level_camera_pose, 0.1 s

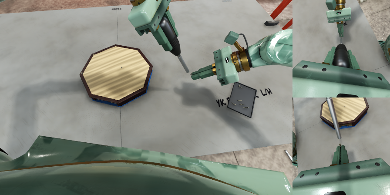R 181 372 266, -72 68 10, 13 0 99, 2. L 66 232 285, 56 82 -8, -40 19 -89, 36. Base. Camera 487, 0 90 43, 100 0 0
R545593316428568510513500599002 L516558321556582492460519411036 B500500500

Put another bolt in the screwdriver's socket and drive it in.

R544592317428568510513500599000 L516558321556582492460519411014
